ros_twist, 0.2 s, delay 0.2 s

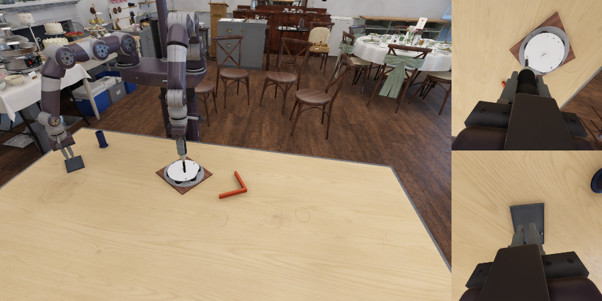R 485 -350 48, -8 -5 -100, -79 62 3, 13. L 495 263 202, 1 0 -100, -98 -21 -1, 37. Base. Camera 1240 593 782, -79 -15 -59, -20 98 2

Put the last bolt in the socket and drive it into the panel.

right_twist: {linear: {x: 0.036, y: -0.003, z: 0.012}, angular: {x: 0.08, y: 0.00, z: 1.23}}
right_gripper: {position: 0.013}
left_twist: {linear: {x: 0.000, y: 0.000, z: 0.000}, angular: {x: 0.00, y: 0.00, z: 0.00}}
left_gripper: {position: 0.028}
cmd_vel: {linear: {x: 0.000, y: 0.000}, angular: {z: 0.00}}
